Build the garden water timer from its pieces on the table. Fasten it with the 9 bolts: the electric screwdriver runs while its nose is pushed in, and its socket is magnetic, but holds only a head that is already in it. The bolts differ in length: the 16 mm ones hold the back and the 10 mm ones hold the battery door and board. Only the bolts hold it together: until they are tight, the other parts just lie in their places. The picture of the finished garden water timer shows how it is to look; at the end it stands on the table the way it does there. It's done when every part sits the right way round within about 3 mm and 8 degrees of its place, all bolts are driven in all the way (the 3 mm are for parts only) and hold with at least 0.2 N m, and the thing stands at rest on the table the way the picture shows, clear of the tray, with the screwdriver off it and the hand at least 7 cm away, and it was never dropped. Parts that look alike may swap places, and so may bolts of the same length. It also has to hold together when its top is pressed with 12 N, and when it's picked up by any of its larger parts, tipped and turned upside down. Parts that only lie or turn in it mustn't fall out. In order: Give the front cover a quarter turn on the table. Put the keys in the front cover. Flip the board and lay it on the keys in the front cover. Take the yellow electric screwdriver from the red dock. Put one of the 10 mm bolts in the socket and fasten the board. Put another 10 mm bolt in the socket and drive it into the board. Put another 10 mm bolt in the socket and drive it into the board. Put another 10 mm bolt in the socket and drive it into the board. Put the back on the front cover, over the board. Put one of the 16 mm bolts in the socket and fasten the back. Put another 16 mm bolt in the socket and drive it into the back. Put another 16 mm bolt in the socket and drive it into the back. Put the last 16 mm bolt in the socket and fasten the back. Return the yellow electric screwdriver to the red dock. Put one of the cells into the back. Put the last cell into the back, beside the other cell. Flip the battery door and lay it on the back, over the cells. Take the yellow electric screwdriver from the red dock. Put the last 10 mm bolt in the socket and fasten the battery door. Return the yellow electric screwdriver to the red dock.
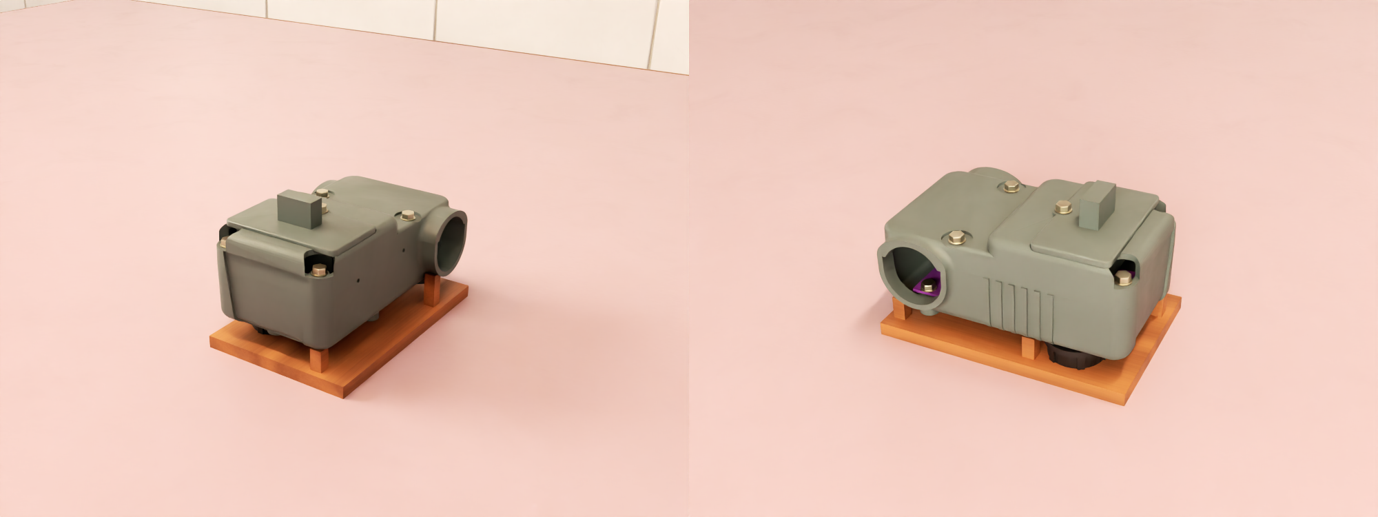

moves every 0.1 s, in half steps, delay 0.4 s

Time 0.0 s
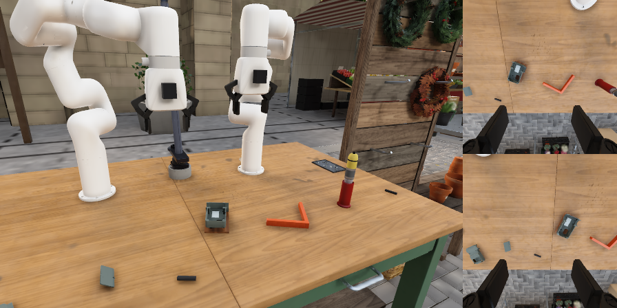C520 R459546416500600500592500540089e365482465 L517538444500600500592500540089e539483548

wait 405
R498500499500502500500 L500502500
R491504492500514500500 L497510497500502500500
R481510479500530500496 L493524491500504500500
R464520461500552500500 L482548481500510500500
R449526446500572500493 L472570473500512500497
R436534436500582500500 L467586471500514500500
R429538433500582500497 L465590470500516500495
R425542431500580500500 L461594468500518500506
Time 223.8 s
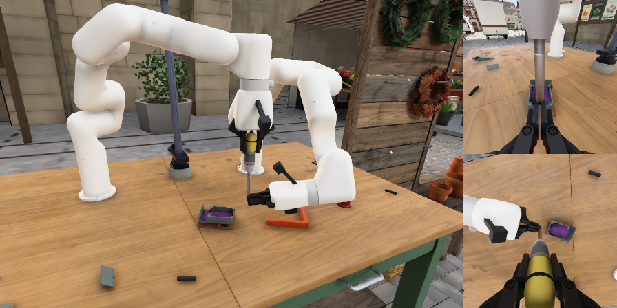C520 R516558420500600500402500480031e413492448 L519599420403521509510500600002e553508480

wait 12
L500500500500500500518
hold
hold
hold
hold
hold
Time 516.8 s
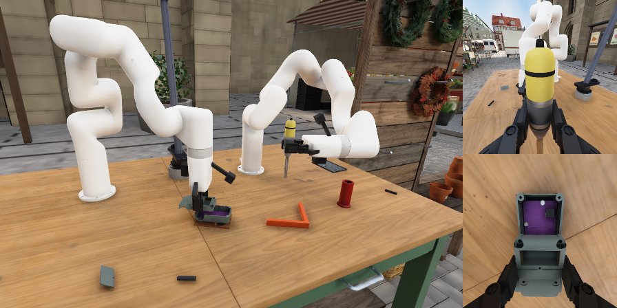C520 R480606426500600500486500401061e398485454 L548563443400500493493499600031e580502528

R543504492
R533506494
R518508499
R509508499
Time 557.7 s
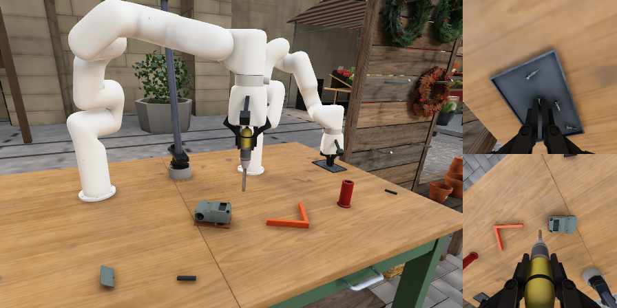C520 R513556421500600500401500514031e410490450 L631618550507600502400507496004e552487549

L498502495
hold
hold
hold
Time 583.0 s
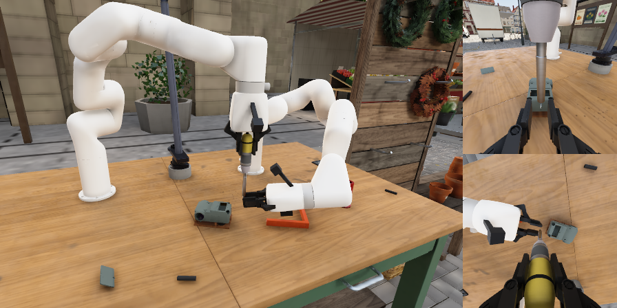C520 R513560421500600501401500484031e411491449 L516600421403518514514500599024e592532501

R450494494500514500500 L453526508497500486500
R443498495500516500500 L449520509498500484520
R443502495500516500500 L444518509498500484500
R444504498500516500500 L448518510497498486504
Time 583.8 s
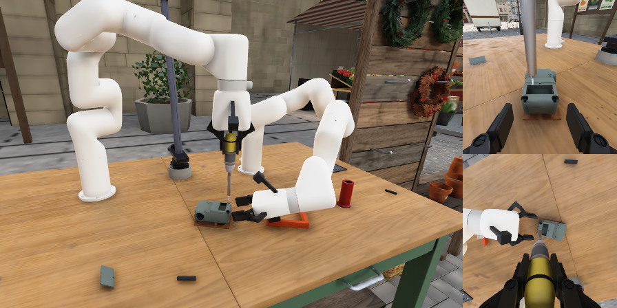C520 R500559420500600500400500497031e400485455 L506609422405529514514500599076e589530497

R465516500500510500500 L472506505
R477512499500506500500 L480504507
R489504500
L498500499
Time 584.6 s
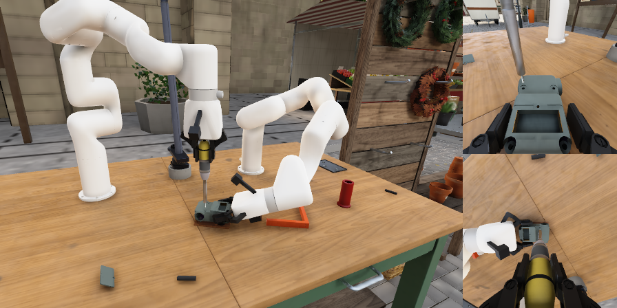C520 R483565419501600501401501514031e388482462 L493613425407534513514500599078e587529494

L500500500500500500460
L500500500500500500460
L500500500500500500490
L500500500500500500490
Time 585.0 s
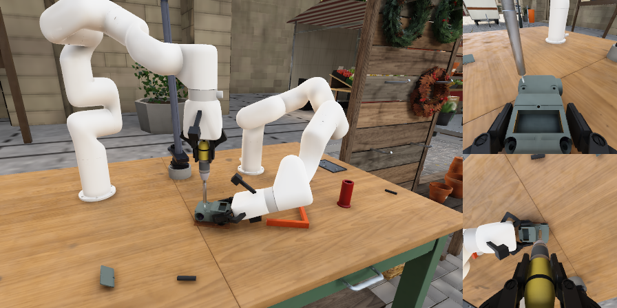C520 R483565419501600501401501514031e388482462 L493613424407534513514500599071e587529494

L500500500500500500490
hold
hold
hold
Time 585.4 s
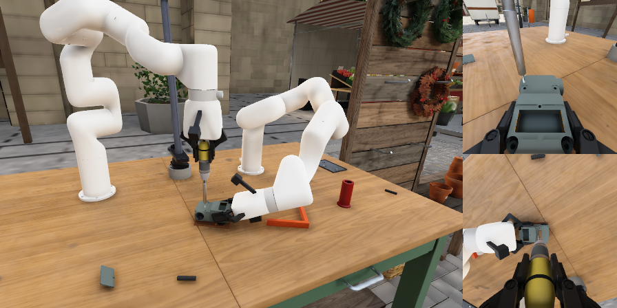C520 R483565419501600501401501514031e388482462 L493613424407534513514500599062e587529494

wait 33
R500500500
R500504500
R500508500
R500510500
R500510500
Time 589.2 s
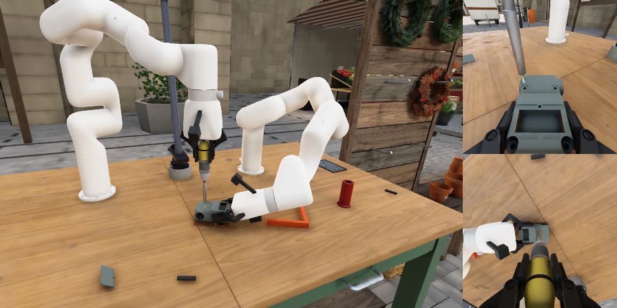C520 R483565419501600501401501514031e388482462 L493613424407534513514500599062e587529494

R500510500
R500508500
R502506501
R502508501
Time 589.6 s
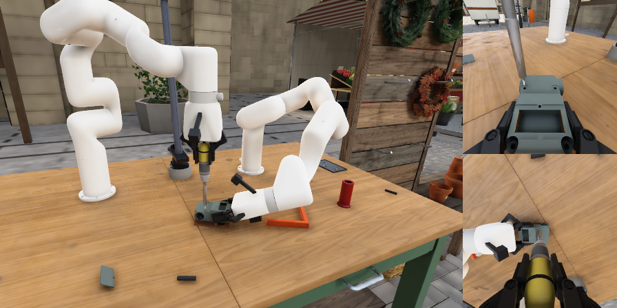C520 R483567419501600501401501514031e388482462 L493613424407534513514500599062e587529494

R500510500
R498510499
R500508500
R500508500
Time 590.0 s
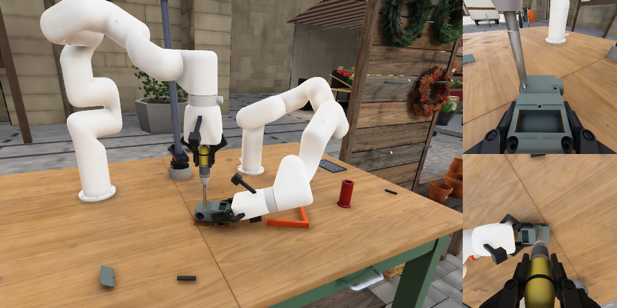C520 R483569419501600501401501514031e388482461 L493613424407534513514500599062e587529494

R500510500
R500500500
hold
hold
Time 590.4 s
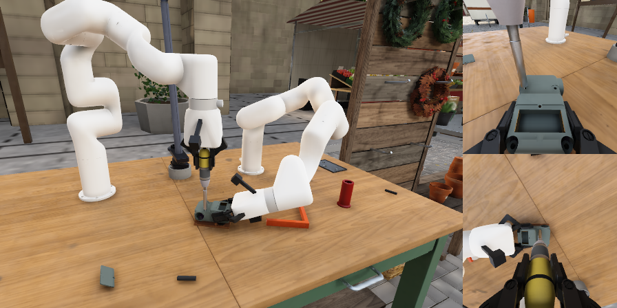C520 R483571419501600501401501514031e389482461 L493613424407534513514500599062e587529494

hold
hold
hold
hold
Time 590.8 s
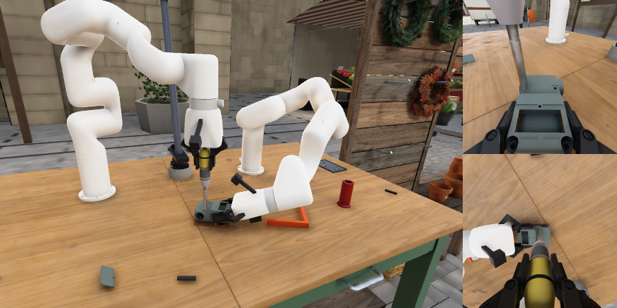C520 R484571419501600501401500514031e389482461 L493613424407534513514500599062e587529494

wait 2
R498500499
R500500496
R502500496
R502500501
R498500504
R496500500
hold
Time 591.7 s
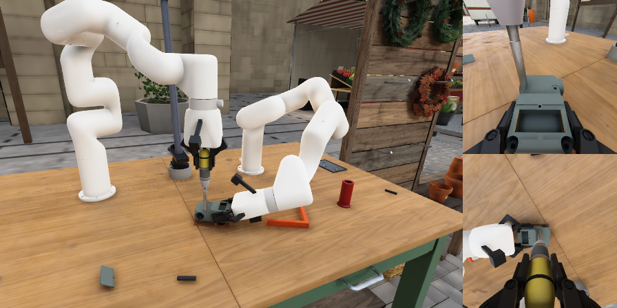C520 R483571419501600501401501514031e389482461 L493613424407534513514500599062e587529494

R501500498
hold
R502502501499500502500
R499504502
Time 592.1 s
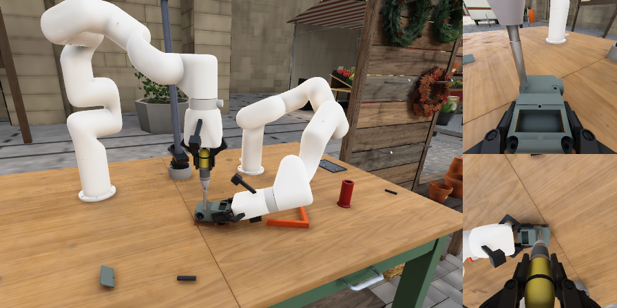C520 R483571419501600501401501514031e389482461 L493613424407534513514500599062e587529494

R498510504
R498512504
hold
R497510501
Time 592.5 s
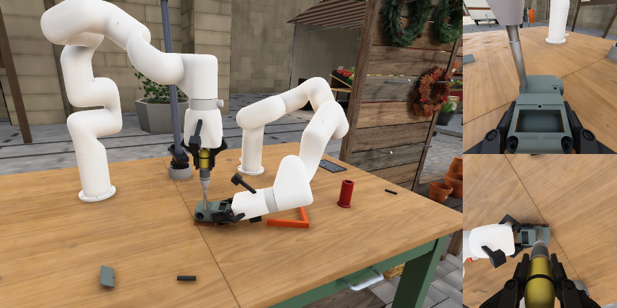C520 R484571419501600501401501514031e389482461 L493613424407534513514500599062e587529494

hold
R498508499
hold
hold
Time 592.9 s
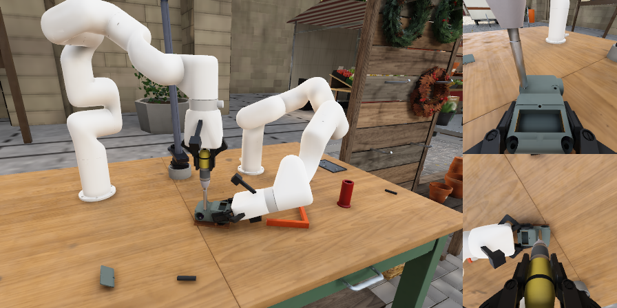C520 R484571419501600501401501514031e389482461 L493613424407534513514500599062e587529494

hold
hold
hold
hold
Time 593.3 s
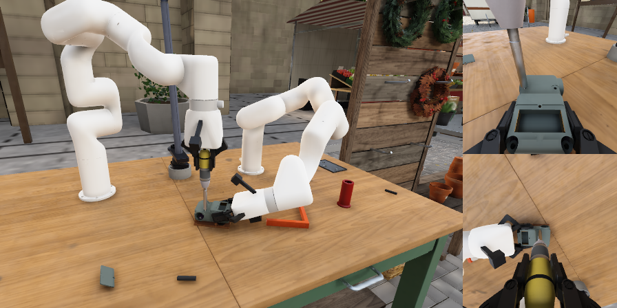C520 R484571419501600501401500514031e389482461 L493613424407534513514500599062e587529494

R497508501
hold
hold
R500508500
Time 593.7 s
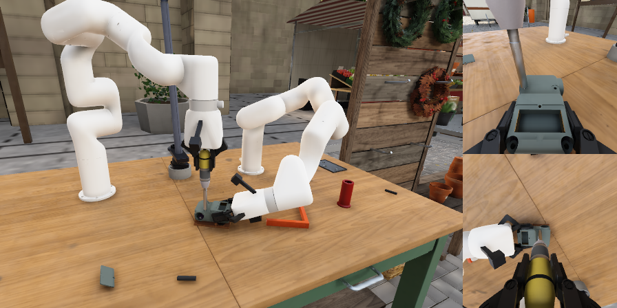C520 R484571419501600501401500514031e389482461 L493613424407534513514500599062e587529494

hold
hold
hold
R497508501
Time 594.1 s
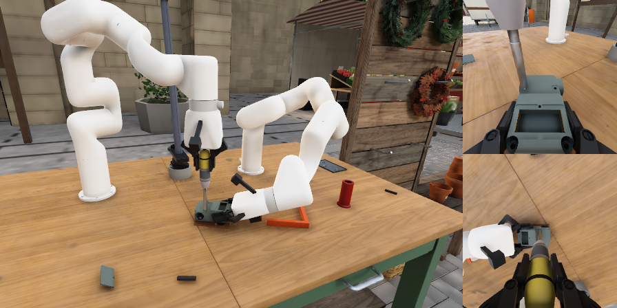C520 R484571419501600501401501514031e389482461 L493613424407534513514500599062e587529494

hold
hold
hold
hold
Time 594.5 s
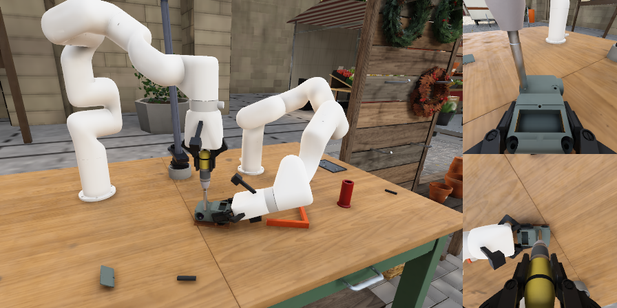C520 R484572419500600501401500514031e390482461 L493613424407534513514500599062e587529494

hold
hold
hold
R498508499
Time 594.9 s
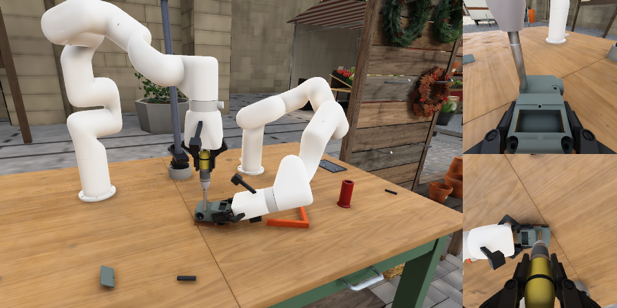C520 R484572419501600501401500514031e389482461 L493613424407534513514500599062e587529494

hold
hold
R499508502
R499510502
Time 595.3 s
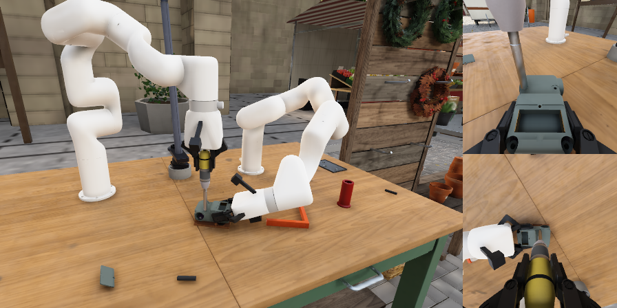C520 R484572419501600501401500514031e389482461 L493613424407534513514500599062e587529494

hold
hold
hold
hold
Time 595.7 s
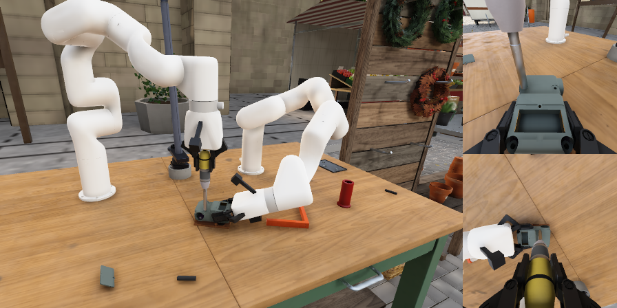C520 R484572419501600501401500514031e389482461 L493613424407534513514500599062e587529494

R497508501
hold
hold
R498510499
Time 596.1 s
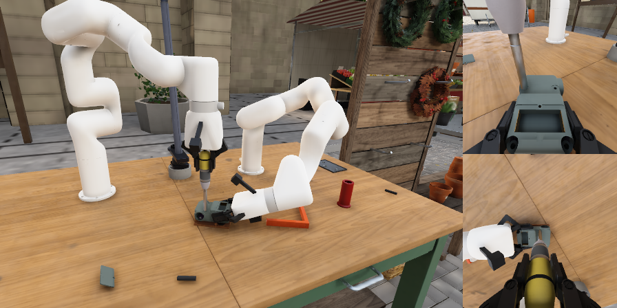C520 R484572419500600501401500514031e390482461 L493613424407534513514500599062e587529494

hold
hold
hold
hold
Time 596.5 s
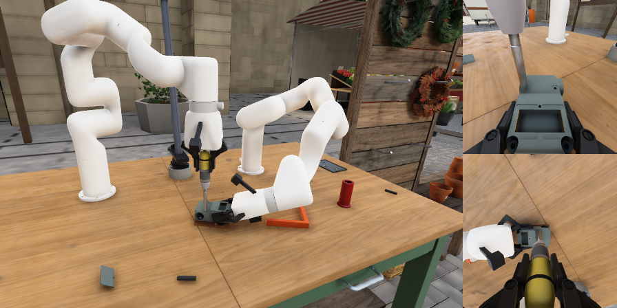C520 R484572419501600501401501514031e389482461 L493613424407534513514500599062e587529494

R499506502
hold
hold
R500508500
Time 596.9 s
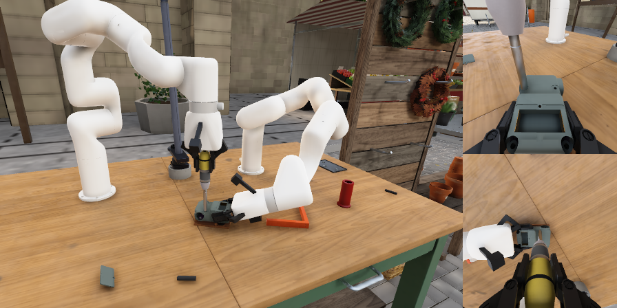C520 R484572419501600501401500514031e389482460 L493613424407534513514500599062e587529494

hold
hold
hold
R498508499
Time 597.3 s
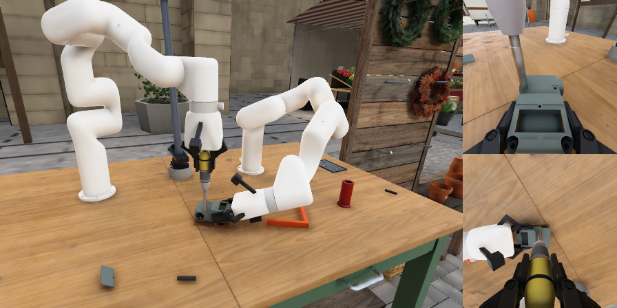C520 R484572419501600501401500514031e389482461 L493613424407534513514500599062e587529494

hold
hold
hold
R500508500
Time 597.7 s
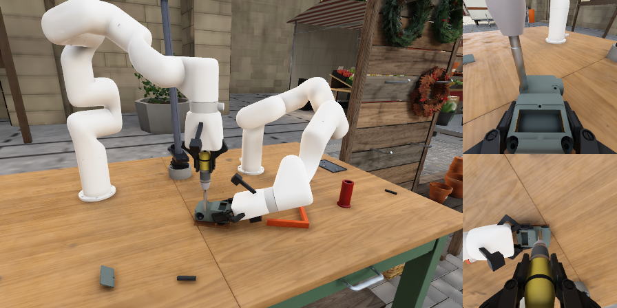C520 R484573419500600501401500514031e390482460 L493613424407534513514500599062e587529494

hold
hold
hold
hold
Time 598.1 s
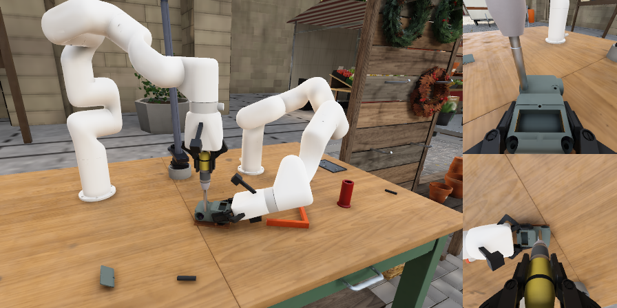C520 R484573419500600501401500513031e390482460 L493613424407534513514500599062e587529494

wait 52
R500504500500498500500
R502498501500492500500
R502490501
R501482503
R500468500
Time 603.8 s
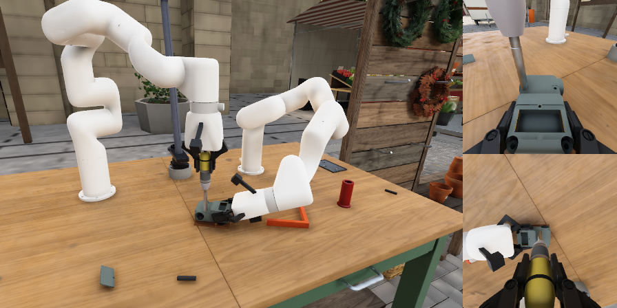C520 R484573419500600501401500514031e390482460 L493613424407534513514500599062e587529494

R501456498 L503502499500500500516
R496448498 L503500499500500500500
R493438501
R493442501
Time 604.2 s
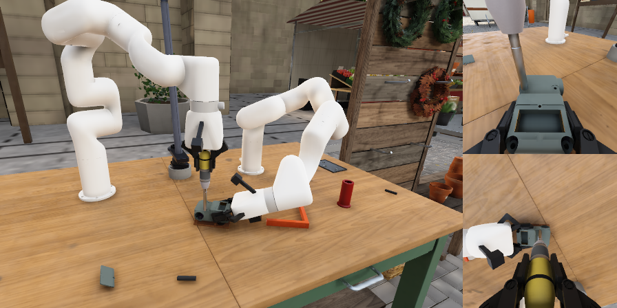C520 R484571419500600501401500510031e390482460 L493613425407534513514500599062e587530494

R493458501
R493480501
hold
L512496498
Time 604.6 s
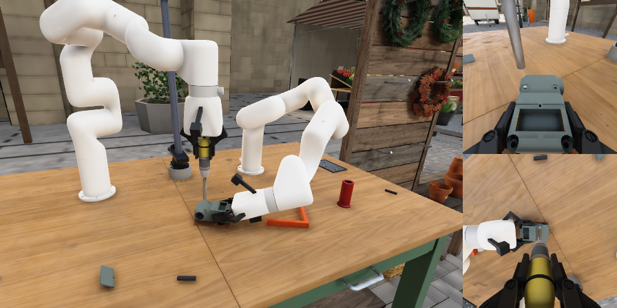C520 R483561419500600501401500510031e387482462 L493613424407534513514500599070e587529494

L527490494
L549486488
L559482490
L567482491501500498500
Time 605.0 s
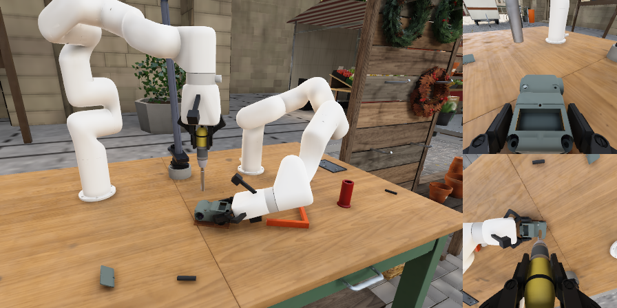C520 R482555419500600501401500510031e385481464 L493613424407534513514500599078e587529494

L565480495503500497497
L568472503509498493500
L577464513516496487493
L582456526520490483500
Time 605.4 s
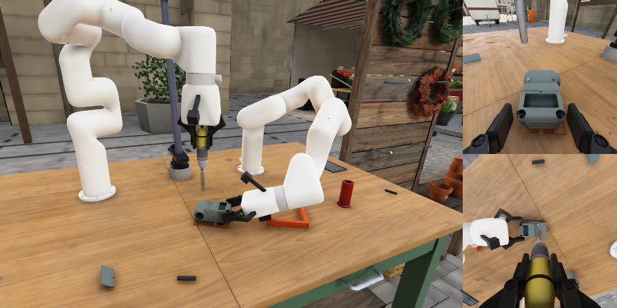C520 R482555419500600501401500510031e386481464 L502610423407534513514500599078e588528497

L581452541526488479493
L583452546527486477500
R500498500 L587450550528486475496
L587456552529484478500
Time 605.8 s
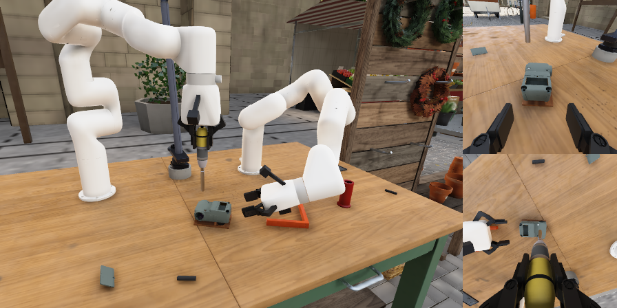C520 R482555419500600501401500510031e386481464 L517604423409538513511493599073e588521503

L587458552528482475496
L584466553528480475500
L585468556528478475496
L586470565528476475500
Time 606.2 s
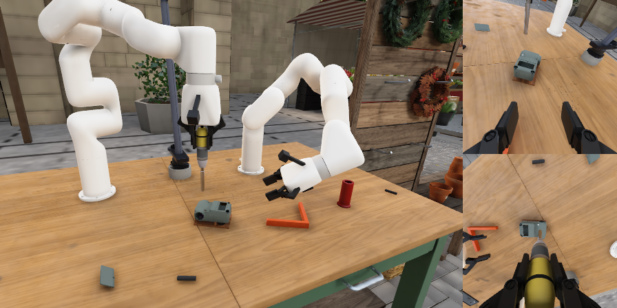C520 R482555419500600501401500510031e386481464 L535594433415551512498474596061e580504515

L583472570526476474496
L581474571526474474500
L578478572526472474496
L575486573524470473500
